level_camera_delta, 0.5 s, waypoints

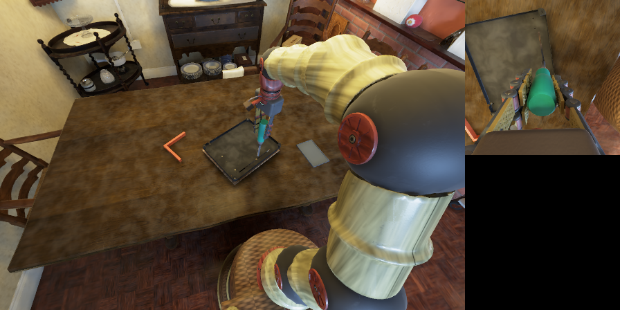R 121 554 504, 1 100 1, 53 0 -84, 33. Base. Camera 1536, 0 82 57, 100 0 0

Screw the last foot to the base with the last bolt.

R511498487508493506467 B500499500
